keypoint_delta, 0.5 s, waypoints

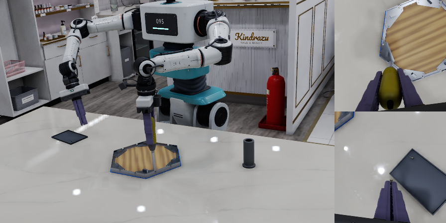R -431 659 1779, 23 92 -32, -96 27 10, 2. L -99 579 1352, 1 100 -1, 17 0 99, 34. Base. Camera 721, -2 34 94, 100 7 0

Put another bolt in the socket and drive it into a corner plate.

R497523581545441442556440427 L500504499493499492506500510 B499500500
